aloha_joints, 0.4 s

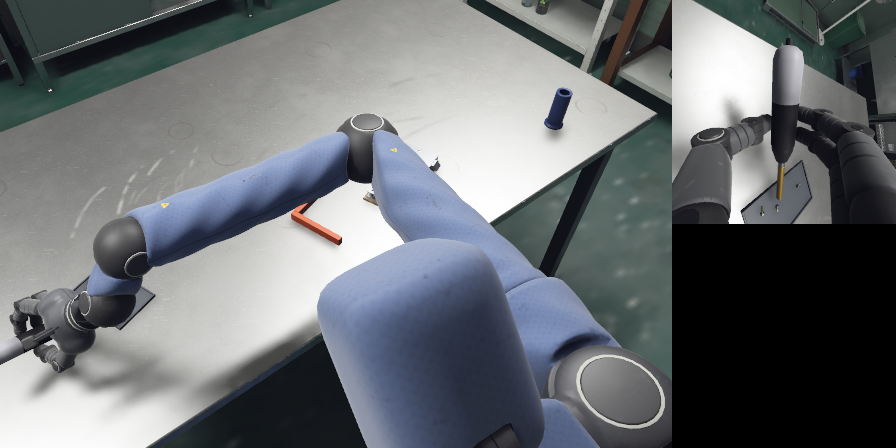R joints 84 6 -88 108 -57 -40 160, 690 374 79, 47 57 -67, 78 8 62, 25, tips 0 -24 176, 15 23 177, -15 23 177. Torso joints 523. Base. Camera -23 142 997, 58 -30 -76, -45 -89 0
[1.470, 0.097, -1.528, 1.881, -0.999, -0.694, 2.797, 0.16, 0.000, -0.024, 0.176, 0.015, 0.023, 0.177, -0.015, 0.023, 0.177, 0.523, 0.000, 0.000, 0.000]

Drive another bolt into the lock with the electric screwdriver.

[1.467, 0.091, -1.534, 1.881, -1.008, -0.713, 2.812, 0.07, 0.000, 0.003, 0.164, 0.015, 0.001, 0.169, -0.015, 0.001, 0.169, 0.523, 0.000, 0.000, 0.000]
